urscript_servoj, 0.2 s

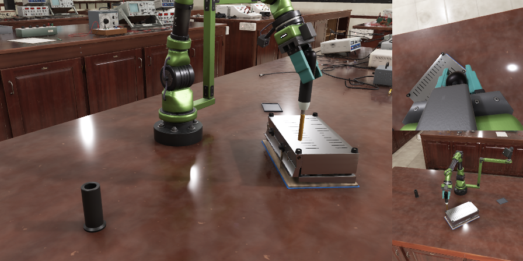R joints 9 5 1 99 -8 54 -26, 469 -56 292, 52 -1 -85, 0 -100 1, 39. Camera 789 -906 479, -58 74 -35, 79 62 0
servoj([0.1630, 0.0789, 0.0111, 1.7243, -0.1466, 0.9338, -0.4524])
rq_move(149)

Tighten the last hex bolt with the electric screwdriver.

servoj([0.1727, 0.0889, 0.0054, 1.7161, -0.1353, 0.9332, -0.4727])
rq_move(176)
